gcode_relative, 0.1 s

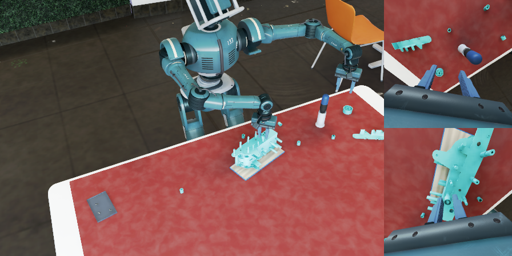R 438 85 141, -1 1 -100, -67 -75 0, 23. L 407 549 245, 0 0 -100, -80 -60 0, 54. Base. Camera 1616 -640 1454, -71 22 -67, 36 93 -7

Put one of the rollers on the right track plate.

T1 G91 G1 X0.0 Y0.0 Z0.0 A0.0 B0.0 C0.0 S26.8
